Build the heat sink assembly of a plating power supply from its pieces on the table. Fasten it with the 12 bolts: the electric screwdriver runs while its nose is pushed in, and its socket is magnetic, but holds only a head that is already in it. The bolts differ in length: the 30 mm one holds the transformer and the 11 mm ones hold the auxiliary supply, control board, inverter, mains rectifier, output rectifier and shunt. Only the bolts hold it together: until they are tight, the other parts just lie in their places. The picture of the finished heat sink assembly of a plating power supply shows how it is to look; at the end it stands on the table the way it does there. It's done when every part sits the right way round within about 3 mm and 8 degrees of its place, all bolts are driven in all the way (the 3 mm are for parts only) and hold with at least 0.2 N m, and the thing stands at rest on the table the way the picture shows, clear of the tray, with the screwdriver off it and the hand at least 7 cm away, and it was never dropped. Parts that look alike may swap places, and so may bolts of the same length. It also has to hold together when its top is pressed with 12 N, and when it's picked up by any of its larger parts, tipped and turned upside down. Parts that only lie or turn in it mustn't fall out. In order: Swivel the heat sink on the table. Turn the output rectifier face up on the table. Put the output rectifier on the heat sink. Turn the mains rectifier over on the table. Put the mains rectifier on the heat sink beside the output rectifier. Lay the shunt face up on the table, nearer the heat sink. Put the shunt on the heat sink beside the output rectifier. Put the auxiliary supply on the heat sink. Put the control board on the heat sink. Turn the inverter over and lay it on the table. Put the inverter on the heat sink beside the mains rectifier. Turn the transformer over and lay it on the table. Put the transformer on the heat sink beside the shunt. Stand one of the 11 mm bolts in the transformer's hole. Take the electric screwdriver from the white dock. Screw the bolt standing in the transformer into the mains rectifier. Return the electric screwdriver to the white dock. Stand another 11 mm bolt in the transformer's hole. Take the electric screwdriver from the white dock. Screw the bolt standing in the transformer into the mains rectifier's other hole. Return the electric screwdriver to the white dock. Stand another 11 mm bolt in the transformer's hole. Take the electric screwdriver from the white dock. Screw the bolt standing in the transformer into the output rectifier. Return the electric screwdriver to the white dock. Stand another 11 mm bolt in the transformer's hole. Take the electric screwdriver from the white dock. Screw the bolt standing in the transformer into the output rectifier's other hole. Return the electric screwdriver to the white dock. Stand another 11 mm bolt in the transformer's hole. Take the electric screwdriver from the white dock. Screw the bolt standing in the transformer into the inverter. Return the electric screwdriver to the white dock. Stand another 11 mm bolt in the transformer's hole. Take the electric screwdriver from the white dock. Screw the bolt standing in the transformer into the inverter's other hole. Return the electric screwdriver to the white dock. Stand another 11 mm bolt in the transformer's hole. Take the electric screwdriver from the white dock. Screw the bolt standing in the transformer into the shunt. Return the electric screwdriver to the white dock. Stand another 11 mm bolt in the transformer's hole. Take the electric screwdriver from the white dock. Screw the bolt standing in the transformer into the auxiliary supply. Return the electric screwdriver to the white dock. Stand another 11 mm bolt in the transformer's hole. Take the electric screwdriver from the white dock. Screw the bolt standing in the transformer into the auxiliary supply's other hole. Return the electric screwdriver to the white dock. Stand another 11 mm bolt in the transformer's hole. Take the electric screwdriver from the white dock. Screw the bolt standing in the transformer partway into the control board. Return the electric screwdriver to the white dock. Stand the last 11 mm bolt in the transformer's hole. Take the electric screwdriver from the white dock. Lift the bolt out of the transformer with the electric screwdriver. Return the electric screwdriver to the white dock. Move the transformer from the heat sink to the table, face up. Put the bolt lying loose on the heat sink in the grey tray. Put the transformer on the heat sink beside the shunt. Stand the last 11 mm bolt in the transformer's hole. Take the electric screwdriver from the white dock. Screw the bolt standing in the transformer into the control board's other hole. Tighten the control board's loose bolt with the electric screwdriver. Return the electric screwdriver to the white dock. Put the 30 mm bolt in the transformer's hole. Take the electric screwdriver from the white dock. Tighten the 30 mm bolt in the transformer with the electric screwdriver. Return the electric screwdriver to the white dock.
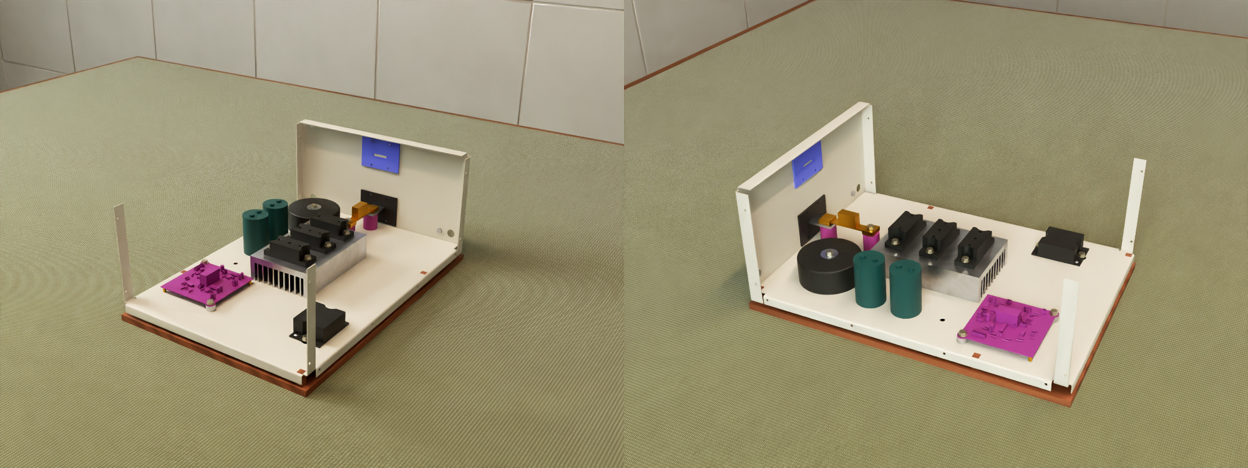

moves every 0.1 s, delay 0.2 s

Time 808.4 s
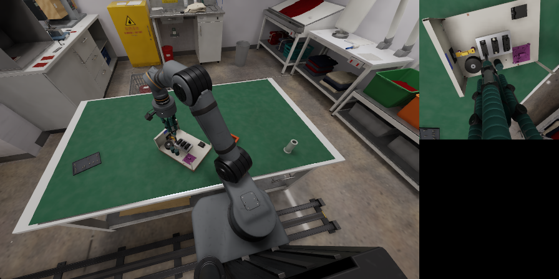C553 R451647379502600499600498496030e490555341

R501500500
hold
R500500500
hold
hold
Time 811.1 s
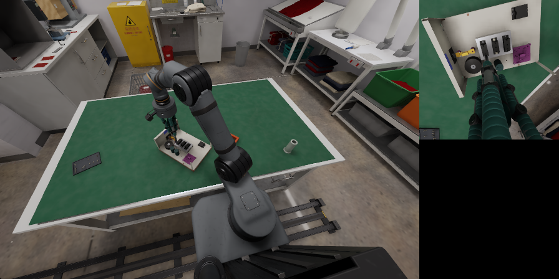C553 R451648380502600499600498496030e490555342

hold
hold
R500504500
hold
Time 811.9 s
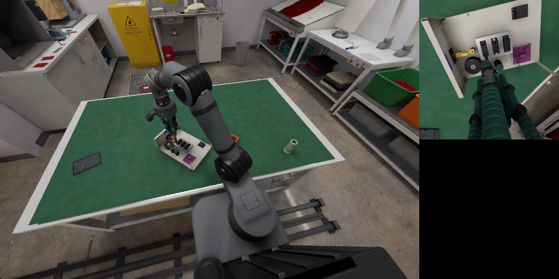C553 R451649380502600499600498496030e489555342

hold
hold
hold
R500504500
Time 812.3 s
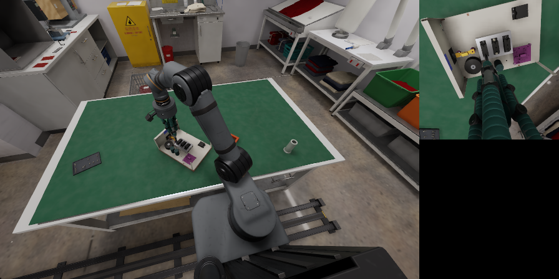C553 R451649380502600499600498496030e489556342

hold
hold
hold
hold
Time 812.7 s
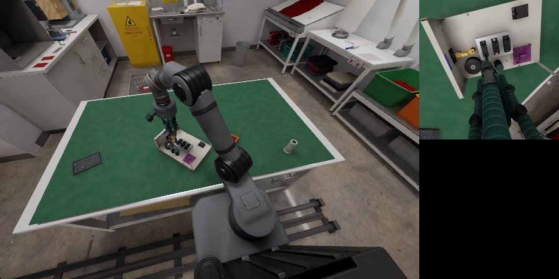C553 R451649380502600499600498496030e489556342

R500504500
hold
hold
hold
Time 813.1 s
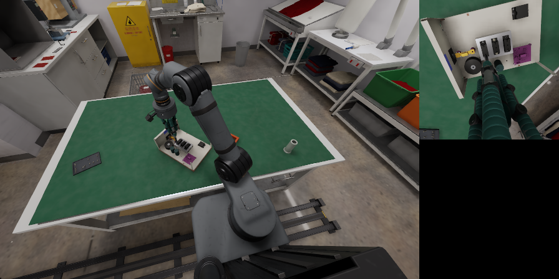C553 R451649380502600499600498496030e489556342

hold
hold
hold
hold
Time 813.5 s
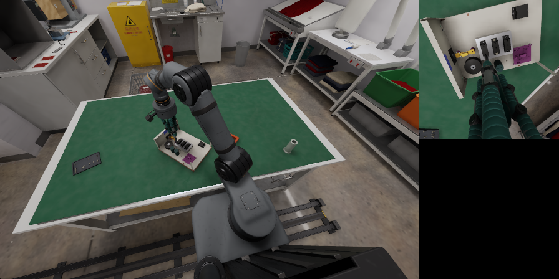C553 R451649380502600499600498496030e489556342

hold
hold
Re494498497
hold
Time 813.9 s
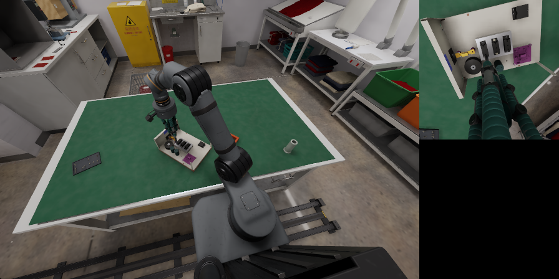C553 R451649380502600499600498496030e489556342

hold
hold
hold
hold
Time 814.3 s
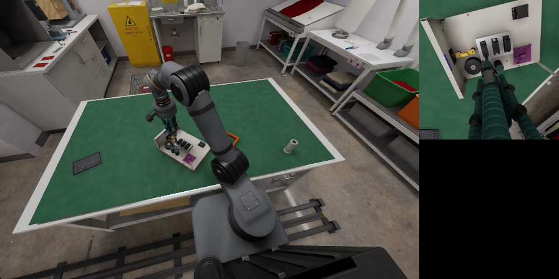C553 R451649380502600499600498496030e488555341

hold
hold
R500501500
R500497500
R500492500
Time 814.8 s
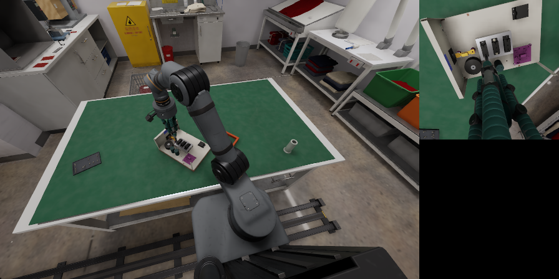C553 R451649380502600499600498496030e488555341

R504484499
R509474499
R518469500
R526466500
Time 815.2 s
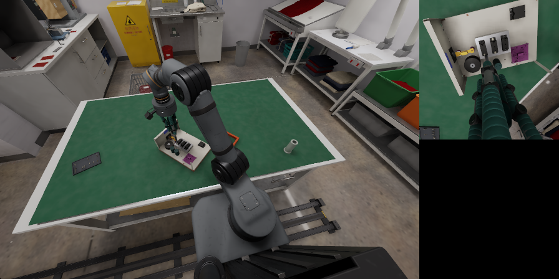C553 R452644379502600498600498496030e489554340

R533465499
R537466498
R540472498
R544479499
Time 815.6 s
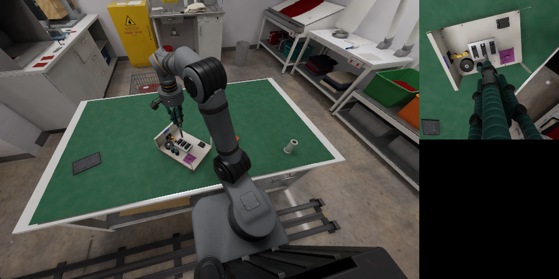C553 R464630379501600499600499496030e499548336

R548488499
R551495499
R552498499
R552498498
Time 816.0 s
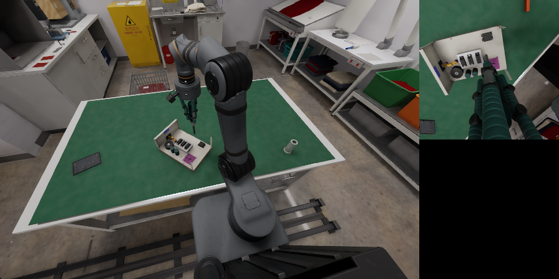C553 R484622379501600499600499496030e512543330

R552499498
R551499497
R551499498
R552499499
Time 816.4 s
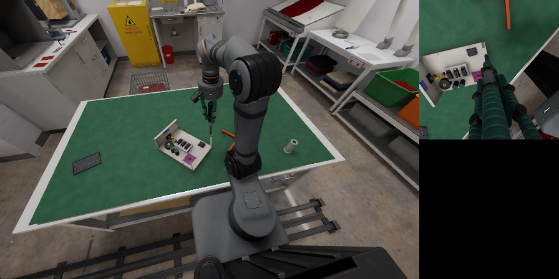C553 R506622378501600499600499496030e526540325

R552499499
R552499498
R551499497
R551499497
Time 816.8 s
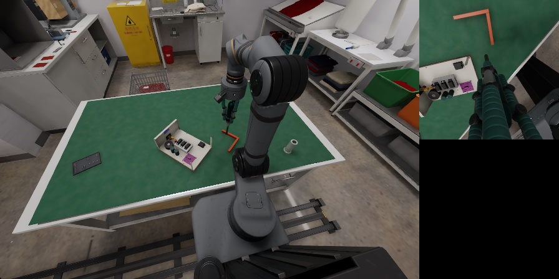C553 R529622377501600499600499496030e536540321

R551499498
R551499499
R551499499
R552499498
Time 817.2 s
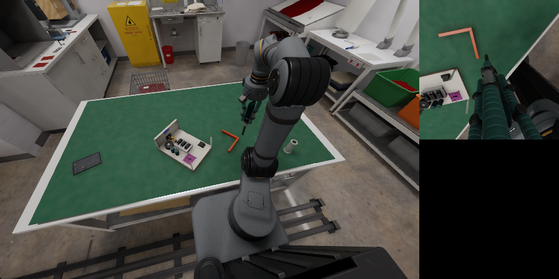C553 R551621377501600499600499496030e546539319

R552499498
R552500498
R551500499
R551500499
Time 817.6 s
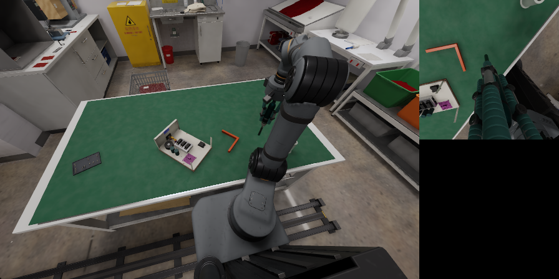C553 R574621376500600499600500496030e555540321

R551501498
R551501498
R550504498
R549509498
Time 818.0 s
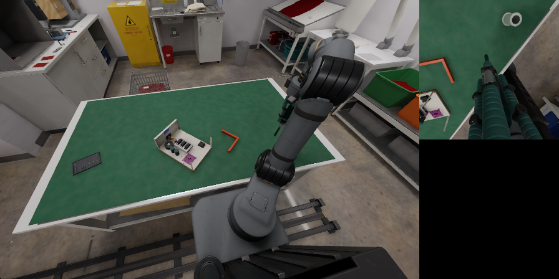C553 R597622376500600499600500496030e567542324

R546515498
R543519499
R536523499
R526526499
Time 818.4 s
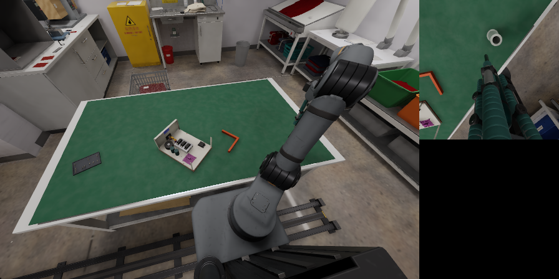C553 R618627375500600499600500496030e580546329

R514528500
R505530500
R500532500
R498532501
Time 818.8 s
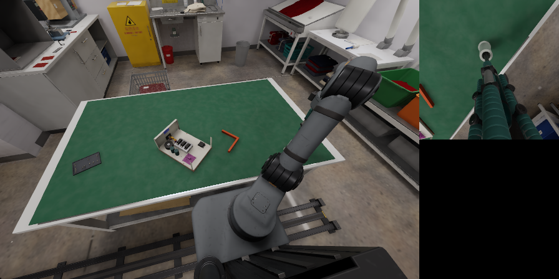C553 R628640375501600499600499496030e589551332

R498529501
R499524501
R499518500
R500512499
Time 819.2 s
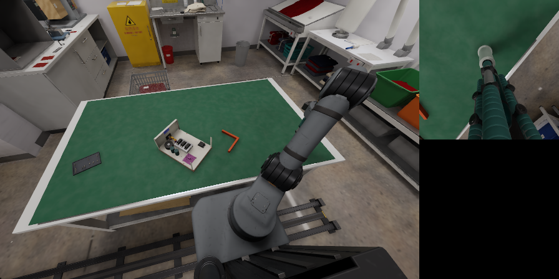C553 R628654375501600499600499496030e591554335

R500507499
R500503500
R500501500
hold
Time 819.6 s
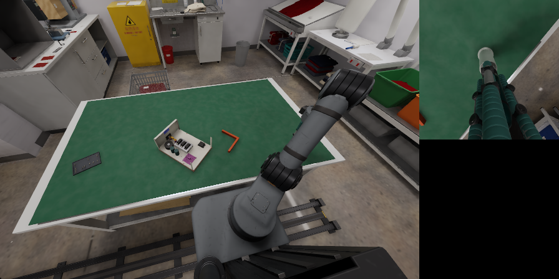C553 R628659375501600499600499496030e593555337

hold
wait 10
R500500500500500500528
hold
hold
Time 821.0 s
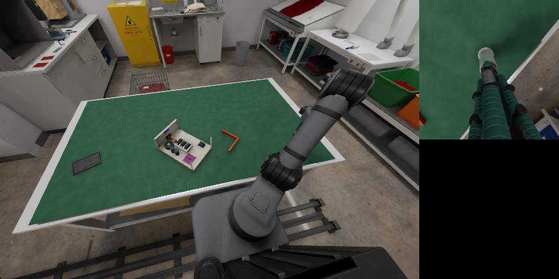C553 R628659375501600499600499496030e593556337

hold
hold
hold
hold
